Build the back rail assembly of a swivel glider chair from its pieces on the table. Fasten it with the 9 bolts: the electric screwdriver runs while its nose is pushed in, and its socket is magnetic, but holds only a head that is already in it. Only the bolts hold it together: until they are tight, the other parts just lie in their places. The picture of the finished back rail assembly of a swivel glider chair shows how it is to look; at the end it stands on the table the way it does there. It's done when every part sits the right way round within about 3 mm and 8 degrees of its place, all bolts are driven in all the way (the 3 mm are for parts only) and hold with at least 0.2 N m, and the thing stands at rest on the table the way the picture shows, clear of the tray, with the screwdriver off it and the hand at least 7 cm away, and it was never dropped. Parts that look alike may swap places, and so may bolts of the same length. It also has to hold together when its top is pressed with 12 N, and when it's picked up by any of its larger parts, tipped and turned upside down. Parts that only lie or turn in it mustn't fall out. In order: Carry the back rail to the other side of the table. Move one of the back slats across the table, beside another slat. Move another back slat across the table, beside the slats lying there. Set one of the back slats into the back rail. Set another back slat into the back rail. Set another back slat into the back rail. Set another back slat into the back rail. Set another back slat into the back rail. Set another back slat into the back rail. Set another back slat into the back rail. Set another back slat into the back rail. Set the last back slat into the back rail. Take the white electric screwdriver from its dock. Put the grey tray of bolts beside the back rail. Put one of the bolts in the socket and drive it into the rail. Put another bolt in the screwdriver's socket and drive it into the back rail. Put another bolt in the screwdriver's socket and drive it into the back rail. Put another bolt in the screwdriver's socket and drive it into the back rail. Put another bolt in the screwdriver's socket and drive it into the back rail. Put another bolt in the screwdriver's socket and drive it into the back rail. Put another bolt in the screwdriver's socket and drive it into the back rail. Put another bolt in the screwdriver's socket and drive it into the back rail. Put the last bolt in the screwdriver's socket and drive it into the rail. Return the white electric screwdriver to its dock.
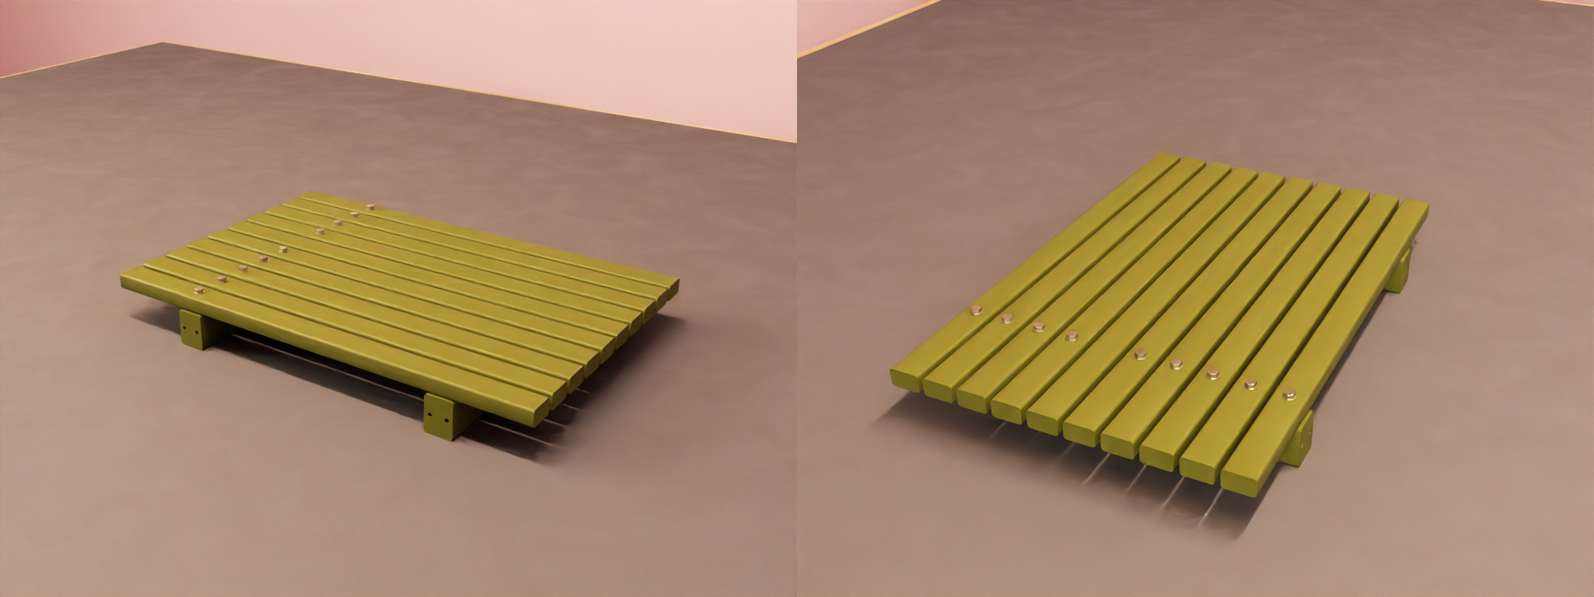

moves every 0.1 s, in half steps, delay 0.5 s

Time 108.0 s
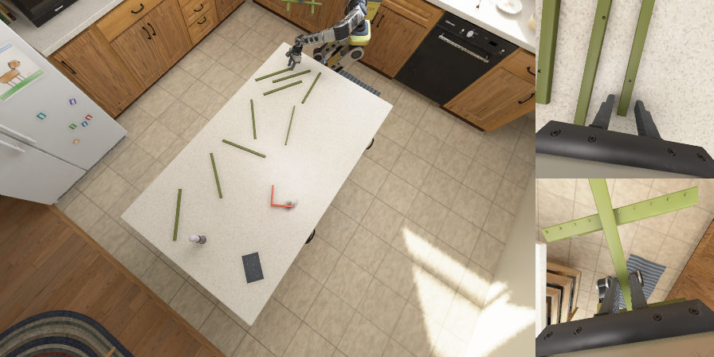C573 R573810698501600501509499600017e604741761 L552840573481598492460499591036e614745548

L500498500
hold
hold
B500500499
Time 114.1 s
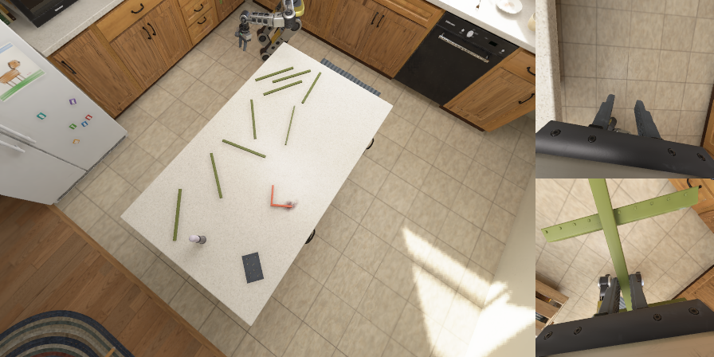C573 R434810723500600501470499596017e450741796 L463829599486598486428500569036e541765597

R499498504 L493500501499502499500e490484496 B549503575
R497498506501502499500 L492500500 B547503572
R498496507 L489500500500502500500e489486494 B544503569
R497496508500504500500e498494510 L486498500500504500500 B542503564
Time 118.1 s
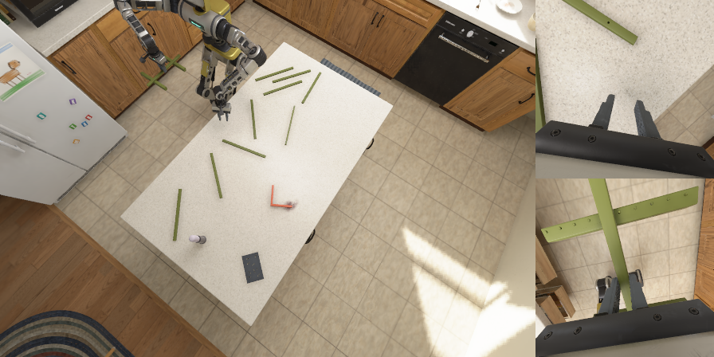C573 R334810528500600501418499557017e295741586 L434829449499598480400500509036e489742494

R514498483500494500500 L531502506501494501500 B500500527
R522498479500492500500 L541500508499492501500 B500500537
R526498478500492500500 L545500509500492500500 B501500547
R524498479500492500500 L544500513500492500500 B501500555
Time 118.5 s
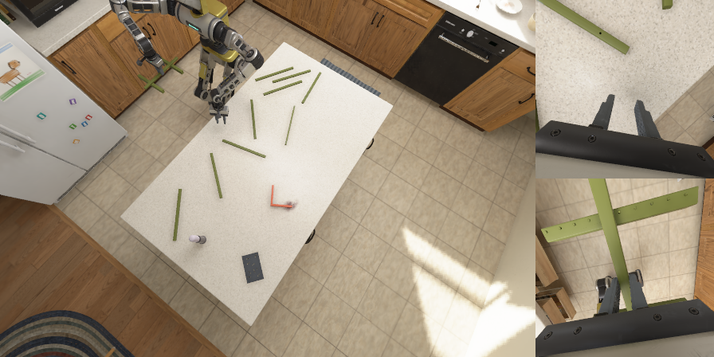C573 R333810525500600501417499556017e293741583 L433829446499598480400500509036e488742491

R521498482500492500500 L539500515500492500500 B500500562
R521498488500492500500 L535500516500492500500 B500500568
R521496490500494500500 L531500515500494500500e526556533 B500500573
R517498492500494500500e516494490 L524502513501494499500 B500500577
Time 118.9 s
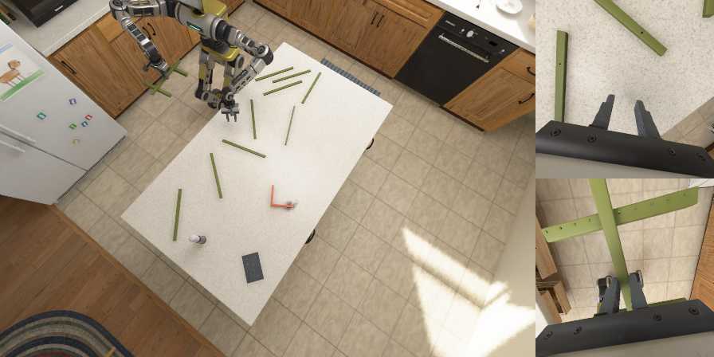C573 R343810515500600501410499544017e296742571 L453829451501598480400500495036e501745502

R511498495 L517500512 B500500578
R509498497500498500500 L511498509 B500500578
L504500504499498499500 B500500576
R499498501 L500500500 B500500574
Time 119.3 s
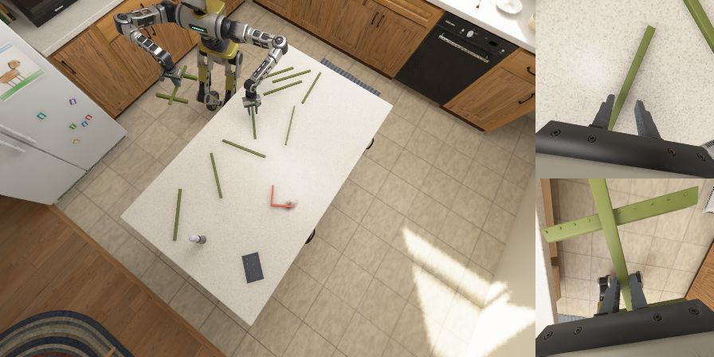C573 R365810501499600500402499520017e307742546 L488829466505598480405499470036e524754529

R493498501500502500500 L494500494500502500500e499482490 B500500569
R487498501500504500500 L490500487e497472480 B500500563
R484498501500504500500e484498504 L488500481501504499500e498466472 B500500556
R480496500500506500500 L483498477501506499500 B500500549
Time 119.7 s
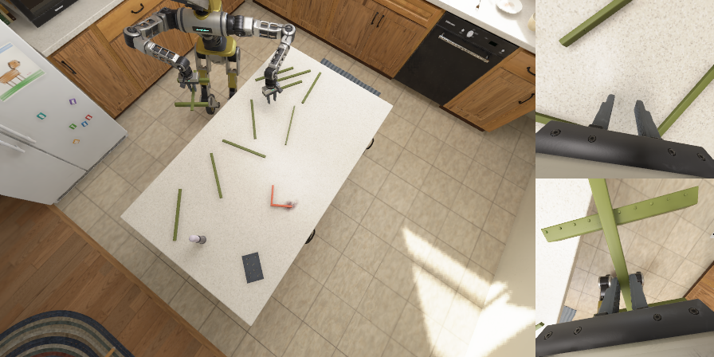C573 R394810492499600500400499491017e328742517 L522829494511598483417500444036e539765571

R477498500500506500500 L479504473500508500500 B500500539
R472502500503508500500 L478504466500508500500e495452452 B500500529
R467498498503508500500 L478498460500508500500 B500500518
R466498500500508500500 L477498459500508500500e490454443 B500500508
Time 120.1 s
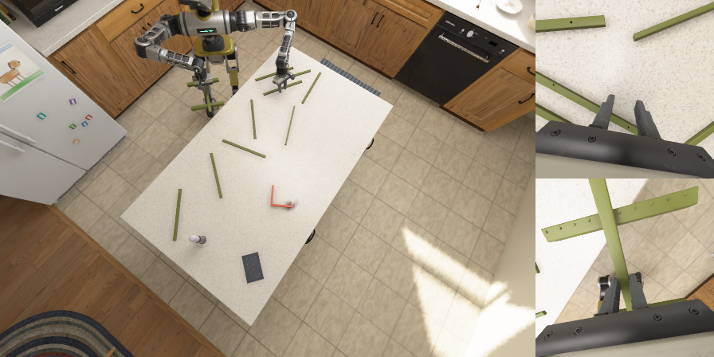C573 R411810490499600500403499475017e340742505 L537829514514598485428500431036e541761589

R467498498500508500500 L477500461500508500500
R475498500501508501500 L481498469500508500500
R484498501 L488498481e493482476
R493498501 L494500491
